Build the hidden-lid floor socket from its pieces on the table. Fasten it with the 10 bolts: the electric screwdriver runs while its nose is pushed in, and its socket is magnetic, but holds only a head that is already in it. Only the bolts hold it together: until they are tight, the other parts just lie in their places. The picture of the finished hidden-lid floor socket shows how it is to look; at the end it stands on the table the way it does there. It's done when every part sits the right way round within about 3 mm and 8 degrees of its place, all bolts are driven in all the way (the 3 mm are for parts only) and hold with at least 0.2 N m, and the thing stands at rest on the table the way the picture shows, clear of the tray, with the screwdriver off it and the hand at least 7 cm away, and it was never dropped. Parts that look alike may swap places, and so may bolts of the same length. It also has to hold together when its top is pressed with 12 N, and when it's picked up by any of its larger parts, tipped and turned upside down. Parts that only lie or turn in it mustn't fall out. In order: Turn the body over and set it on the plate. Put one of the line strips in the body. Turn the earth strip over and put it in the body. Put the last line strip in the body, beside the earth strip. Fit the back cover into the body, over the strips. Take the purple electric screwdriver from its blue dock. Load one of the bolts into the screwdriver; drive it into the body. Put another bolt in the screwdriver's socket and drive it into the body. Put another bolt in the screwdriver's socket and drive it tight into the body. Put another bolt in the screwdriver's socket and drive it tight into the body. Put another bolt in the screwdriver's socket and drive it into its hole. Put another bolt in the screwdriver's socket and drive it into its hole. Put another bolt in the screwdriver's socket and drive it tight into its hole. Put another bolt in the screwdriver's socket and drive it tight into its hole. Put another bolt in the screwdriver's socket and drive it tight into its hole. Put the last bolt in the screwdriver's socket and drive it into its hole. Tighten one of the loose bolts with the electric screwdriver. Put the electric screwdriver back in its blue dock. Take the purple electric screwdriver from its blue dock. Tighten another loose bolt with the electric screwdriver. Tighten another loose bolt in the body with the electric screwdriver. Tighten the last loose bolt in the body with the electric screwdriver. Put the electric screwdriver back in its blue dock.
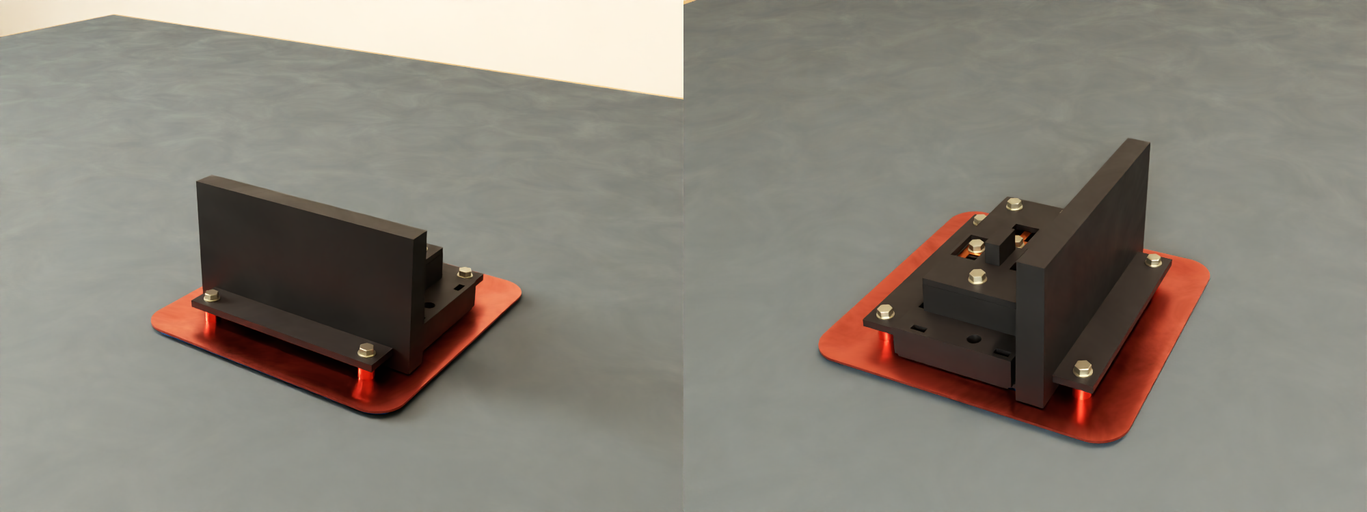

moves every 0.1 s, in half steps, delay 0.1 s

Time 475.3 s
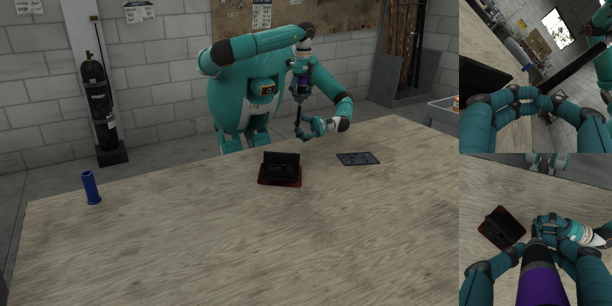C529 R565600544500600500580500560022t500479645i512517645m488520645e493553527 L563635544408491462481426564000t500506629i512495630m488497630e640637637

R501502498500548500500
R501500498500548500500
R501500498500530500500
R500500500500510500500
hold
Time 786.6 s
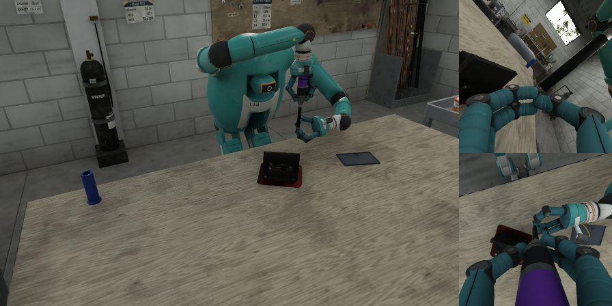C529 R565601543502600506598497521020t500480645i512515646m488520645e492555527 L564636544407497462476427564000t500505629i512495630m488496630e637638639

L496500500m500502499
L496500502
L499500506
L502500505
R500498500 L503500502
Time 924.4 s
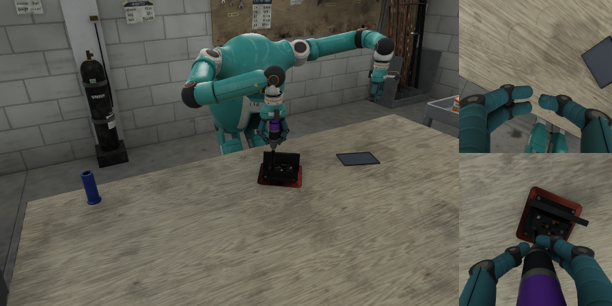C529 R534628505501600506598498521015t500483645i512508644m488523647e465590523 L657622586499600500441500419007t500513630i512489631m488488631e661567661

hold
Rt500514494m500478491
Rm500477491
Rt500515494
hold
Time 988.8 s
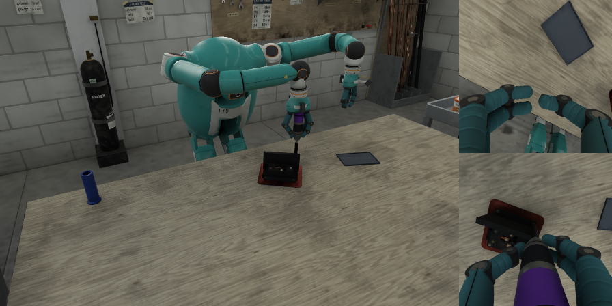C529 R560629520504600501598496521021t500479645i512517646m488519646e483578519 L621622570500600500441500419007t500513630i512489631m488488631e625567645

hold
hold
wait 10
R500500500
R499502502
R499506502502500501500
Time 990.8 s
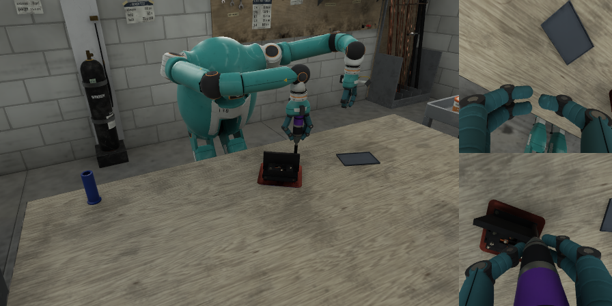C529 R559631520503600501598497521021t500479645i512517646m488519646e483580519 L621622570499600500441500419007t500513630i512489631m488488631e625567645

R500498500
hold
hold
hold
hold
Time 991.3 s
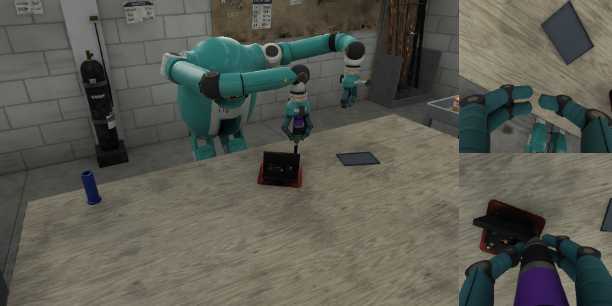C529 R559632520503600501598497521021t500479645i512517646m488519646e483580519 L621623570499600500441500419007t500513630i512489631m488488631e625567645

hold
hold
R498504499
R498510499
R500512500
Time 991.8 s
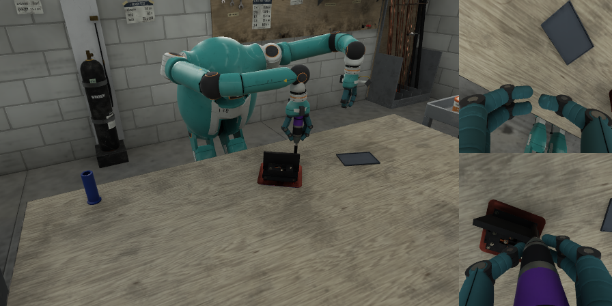C529 R559632520503600501598496521021t500479645i512517646m488519646e483580519 L621622570499600500441500419007t500513630i512489631m488488631e625567645

R499514502
R500514500
hold
hold
hold
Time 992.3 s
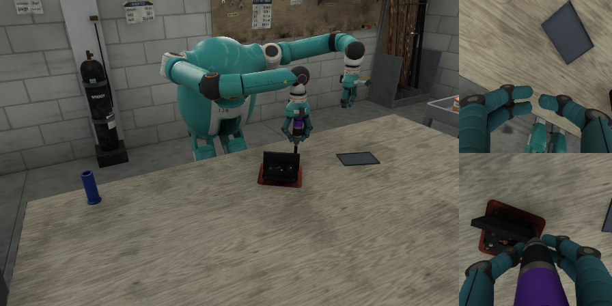C529 R559633520503600501598497521021t500479645i512517646m488519646e483581519 L621623570499600500441500419007t500513630i512489631m488488631e625567645

Re499522502
R498512499
hold
hold
R500510500
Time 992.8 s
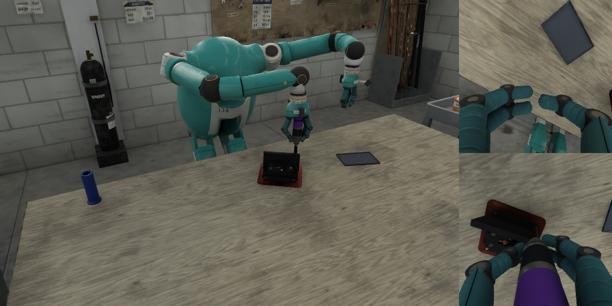C529 R559633520503600501598496521021t500479645i512517646m488519646e483583519 L621623570499600500441500419007t500513630i512489631m488488631e625567645

R500512500
hold
hold
R500512500
hold
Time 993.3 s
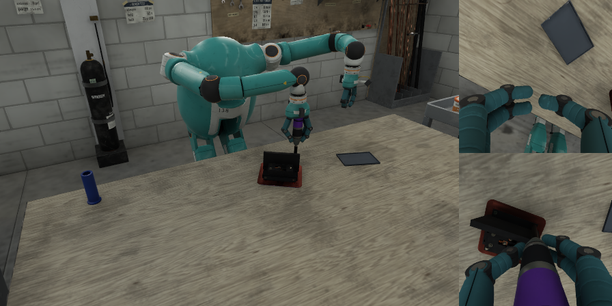C529 R559634520503600501598496521021t500479645i512517646m488519646e483583519 L621623570499600500441500419007t500513630i512489631m488488631e625567645

R498512499
hold
R500512500
hold
hold
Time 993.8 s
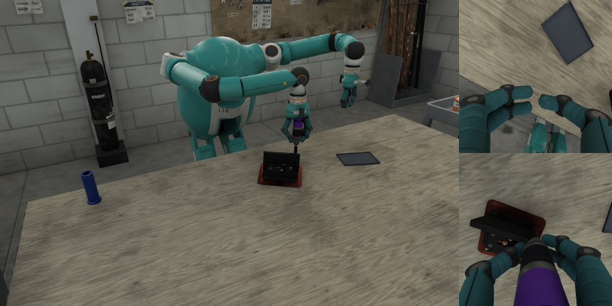C529 R559634521503600501598496522021t500479645i512516646m488519646e483583519 L621622570500600500441500419007t500513630i512489631m488488631e625567645

R500514500
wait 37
R498512499
R498510499
R498506499
R497500501
R497496501
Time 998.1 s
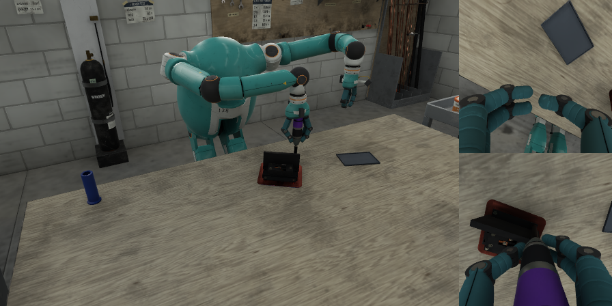C529 R559633520503600501598496521021t500479645i512517646m488519646e483583519 L621622570499600500441500419007t500513630i512489631m488488631e625567645

R498488499
R498478499i500479490
R499460502
R498452503
R502444501
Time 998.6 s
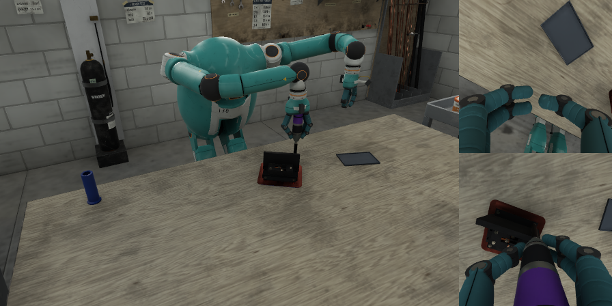C529 R559628521503600501598496521021t500479645i512517646m488519646e483581519 L621622570500600500441500419007t500513630i512489631m488488631e625567645

R503440499
R501446498
R498456499
R500470500
R500484500
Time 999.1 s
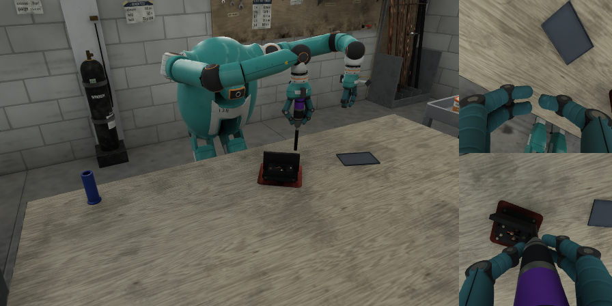C529 R559613520503600501598497521021t500479645i512517646m488519646e485572520 L621622570500600500441500419007t500513630i512489631m488488631e625567645

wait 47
Ri500478490
hold
hold
hold
hold
hold
hold
hold
hold
R500490500
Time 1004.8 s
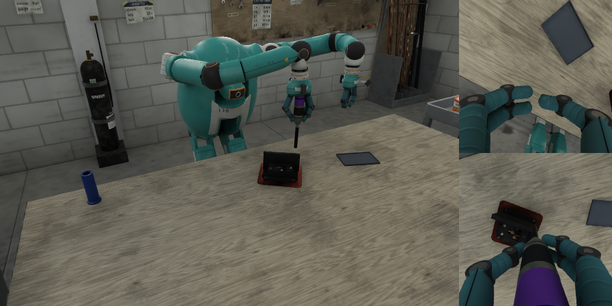C529 R559612520503600501598497521021t500479645i512517646m488519646e485572520 L621623570499600500441500419007t500513630i512489631m488488631e625567645

R497478501
R486468497500502500500e488478493
R473464491e474470485
R453468485500504500500e452468475
R433474480500506500500e430462470
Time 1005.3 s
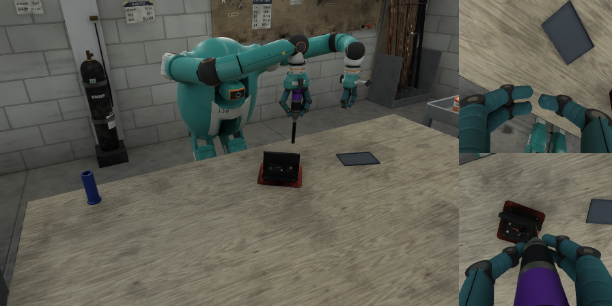C529 R553605519503600501598497519021t500479645i512517646m488519646e479566517 L621623570499600500441500419007t500513630i512489631m488488631e625567645

R415486475500508500500e414474465
R406494475500508500500
R402500474502508501500
R403492477502508501500
R402494479502508501500e404498483
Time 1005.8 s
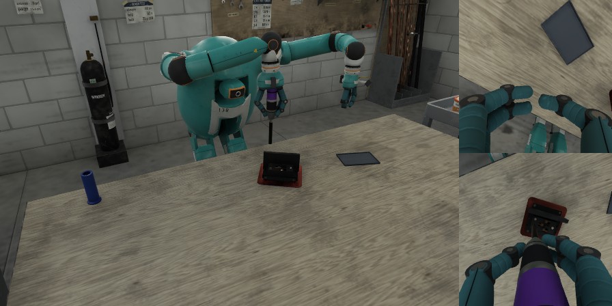C529 R531603512504600501599496513021t500479645i512517646m488519646e459564509 L621623570499600500441500419007t500513630i512489631m488488631e625567645

R397498479499508502500
R398496477499508502500
R402490474502508501500
R405494476502508501500
R406498479500508500500
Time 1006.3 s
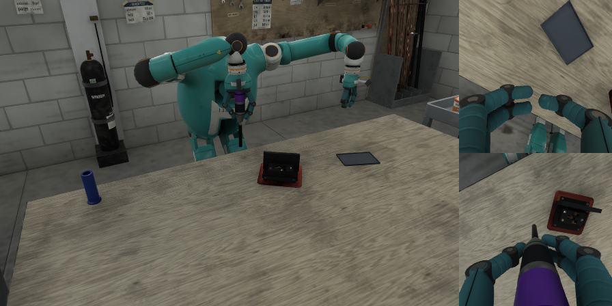C529 R500602505504600500600496504021t500480645i512517646m488519646e426565507 L621622570499600500441500419007t500513630i512489631m488488631e625567645

R405496481500508500500e409492522
R406492479501508503500
R403494477501508503500
R403494477500508500500
R400496478500508500500
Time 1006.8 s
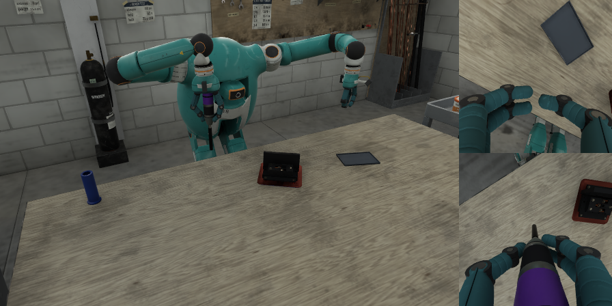C529 R476602500504600500600496497021t500480645i512516646m488519646e406563513 L621622570500600500441500419007t500513630i512489631m488488631e625567645

R398494477499508502500
R403494477499506502500e432480556
R404496478502506501500
R401498476502508501500
R399500475500508500500
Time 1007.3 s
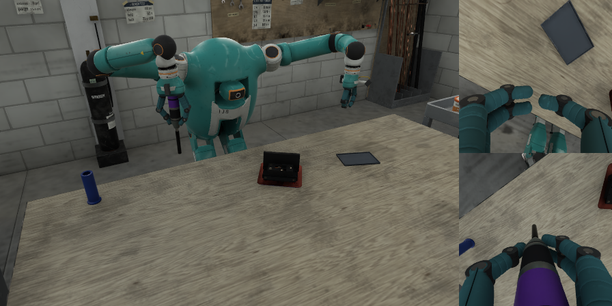C529 R449601493504600500599497490021t500480645i512516646m488519646e385560528 L621623570499600500441500419007t500513630i512489631m488488631e625567645

R399500475500508500500
R403500477499508502500
R404496478499508502500
R404492478499508502500t500529486
R402492479500508500500
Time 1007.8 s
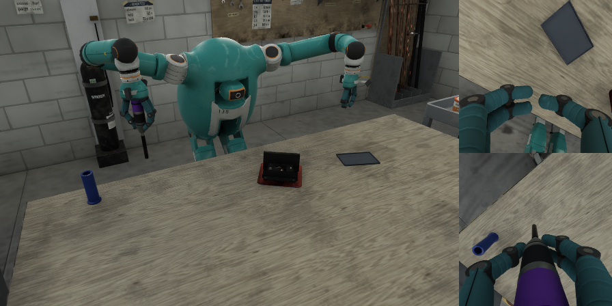C529 R421601486503600500598497483021t500480645i512516646m488519646e374555543 L621622570499600500441500419007t500513630i512489631m488488631e625567645

R402494479500508500500
R403496477499508502500
R401500476499508502500
R405500476499508502500
R405500476499508502500
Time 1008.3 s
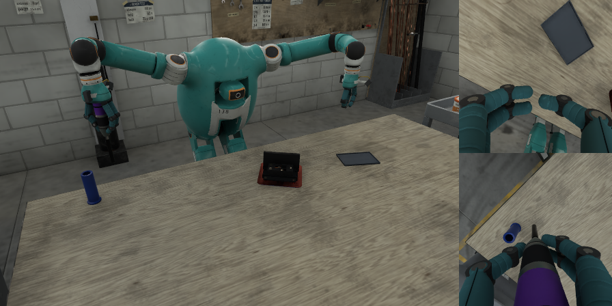C529 R394601480504600500597496475021t500479645i512516646m488519646e371552551 L621623570499600500441500419007t500513630i512489631m488488631e625567645

R416500478500508500500
R429502483500506500500
R453504490499504502500
R473506494
R489506499
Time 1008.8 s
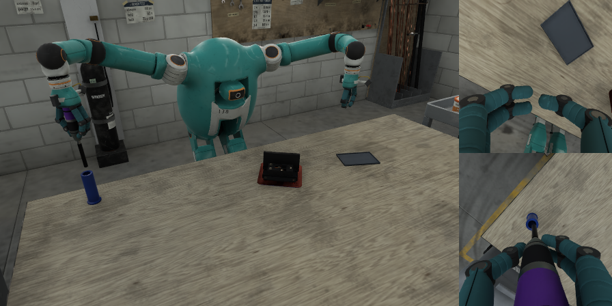C529 R374602475504600500595497470021t500480645i512516646m488519646e371553549 L621622570499600500441500419007t500513630i512489631m488488631e625567645

hold
hold
hold
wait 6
R502502501
R503506502
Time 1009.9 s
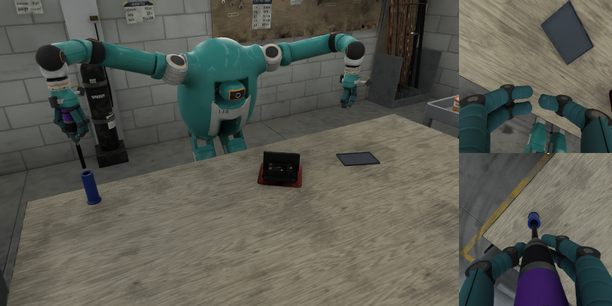C529 R374603475503600499595497470021t500480645i512516646m488519646e371553549 L621622570499600500441500419007t500513630i512489631m488488631e625567645

R502508504
R502508504
R502508501
R500508500
R500508500
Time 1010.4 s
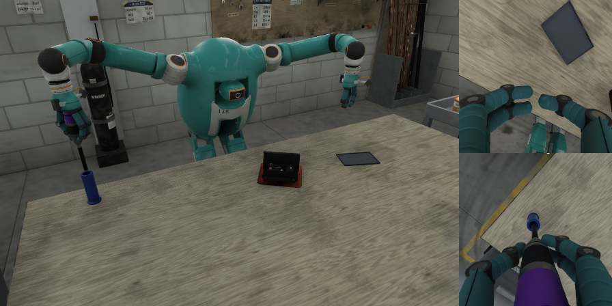C529 R375605476503600499595497470021t500480645i512516646m488519646e371553550 L621622570499600500441500419007t500513630i512489631m488488631e625567645

R502508501
R501508503
R501508503
R500506500
R501504498
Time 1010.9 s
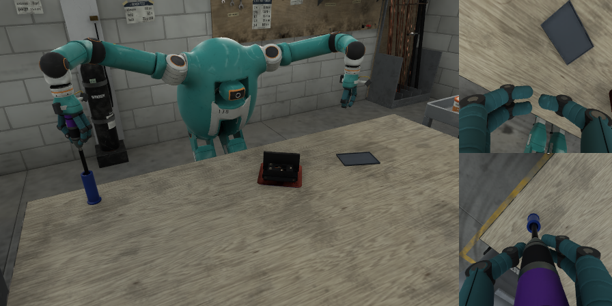C529 R375608476503600499595497470021t500480645i512516646m488519646e371553551 L621622570499600500441500419007t500513630i512489631m488488631e625567645

hold
hold
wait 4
R500504500
R497514501
R499532502
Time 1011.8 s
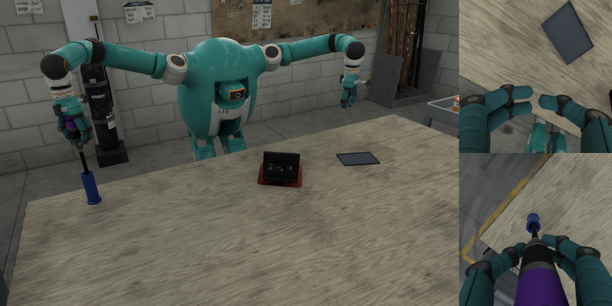C529 R375609475503600499595497470021t500480645i512516646m488519646e371553550 L621622570500600500441500419007t500513630i512489631m488488631e625567645

R502550501
R499560502
R499564502498502499500
R498562503
R499554502
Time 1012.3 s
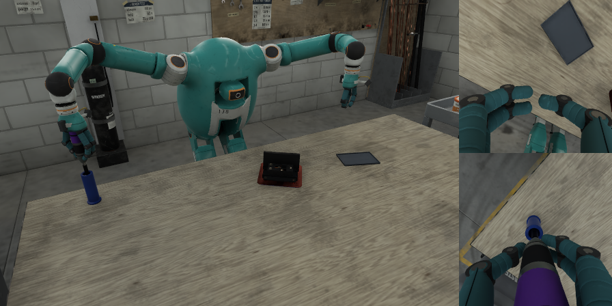C529 R375625476503600499595497469021t500480645i512516646m488519646e370554550 L621623570499600500441500419007t500513630i512489631m488488631e625567645

R498536499
R498522499
R498510499
hold
hold
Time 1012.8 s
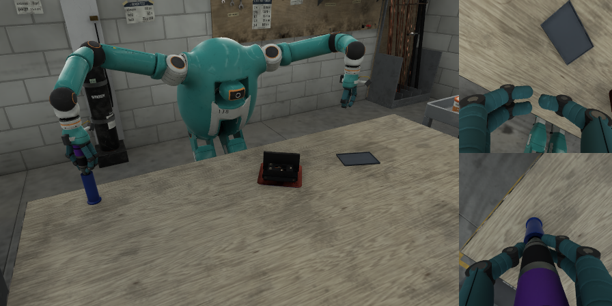C529 R374633476504600499595496469021t500480645i512516646m488519646e371556548 L621622570500600500441500419007t500513630i512489631m488488631e625567645

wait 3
R500500500
R502502501
R501506503
R499506502
R500506500
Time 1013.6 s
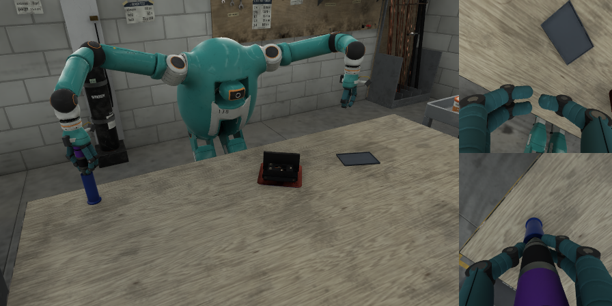C529 R374635476503600499595496469021t500480645i512516646m488519646e371556548 L621622570500600500441500419007t500513630i512489631m488488631e625567645

R503506499
R502506501
R500498500
hold
hold
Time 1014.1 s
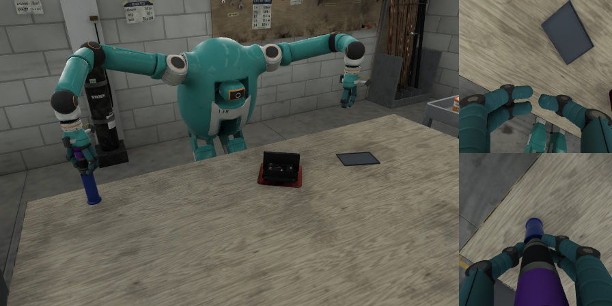C529 R374635476503600499595496469021t500479645i512516646m488519646e371556548 L621623570499600500441500419007t500513630i512489631m488488631e625567645

R502498501
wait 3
R502500501t500525489i500482492m500477490
Rt500511496i500492497m500490497
Rt500499500i500501500m500501500
Rt500498500i500502500m500502500
Rt500497500i500503500m500503500
Rt500497500i500504500m500503500
Rt500490500i500514500m500511500
Rt500483499i500519500m500518500
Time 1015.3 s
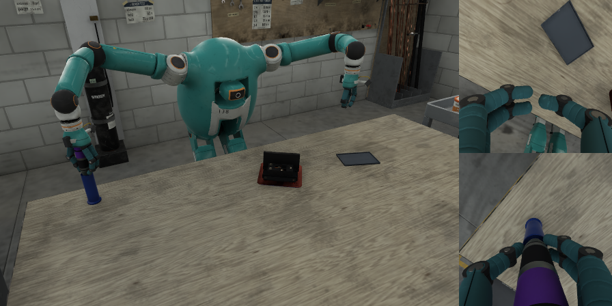C529 R375635476503600499595496469029t500475646i512519646m488522646e371556548 L621623570499600500441500419007t500513630i512489631m488488631e625567645

Rt500486500i500517500m500515500
Rt500492500m500509500
hold
hold
hold
hold
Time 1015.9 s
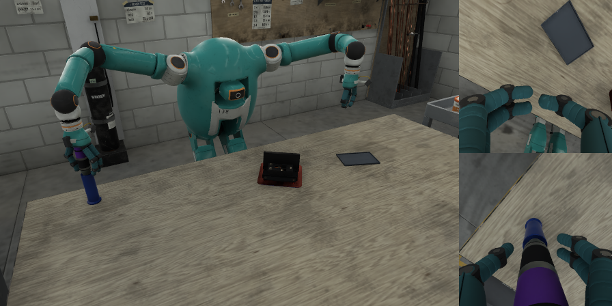C529 R375635476504600499595496469062t500460646i512539646m488538646e371556548 L621623570499600500441500419007t500513630i512489631m488488631e625567645

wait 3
R500500500
R500498500
R500488500
R498474499
R497456501
R498440503
R501426503
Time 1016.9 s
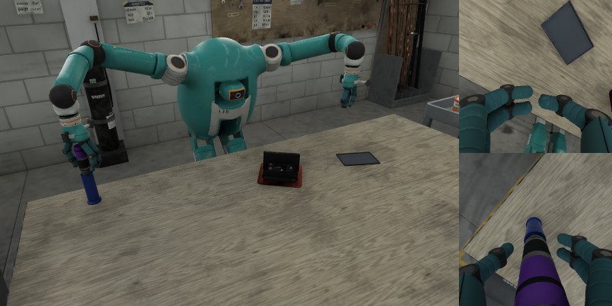C529 R374630476503600499595496469062t500460646i512539646m488538646e371554550 L621623570499600500441500419007t500513630i512489631m488488631e625567645

R503418499
R504418498
R504428498
R503446499
R500468500
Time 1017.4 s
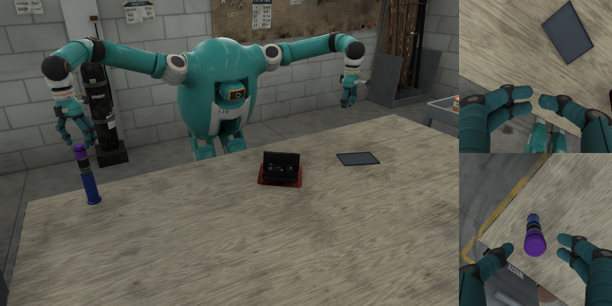C529 R375607476504600498595496469062t500460646i512539646m488539646e371552551 L621622570500600500441500419007t500513630i512489631m488488631e625567645

R498486499
hold
R500500500
hold
hold
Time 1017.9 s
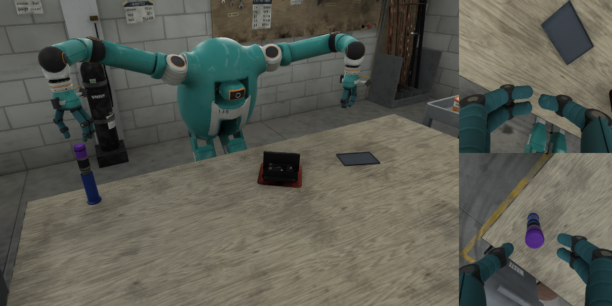C529 R375604476503600499595496469062t500460646i512539646m488539646e371552551 L621623570499600500441500419007t500513630i512489631m488488631e625567645

hold
hold
hold
hold
hold
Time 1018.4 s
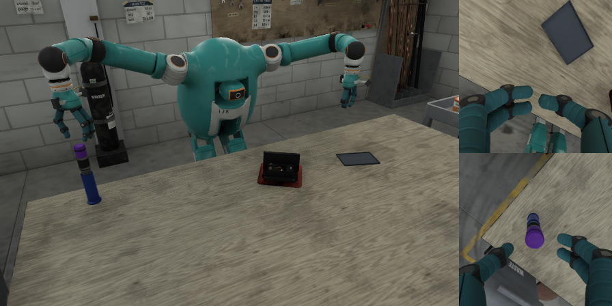C529 R375604476503600499595496469062t500460646i512539646m488539646e371552551 L621623570499600500441500419007t500513630i512489631m488488631e625567645

done
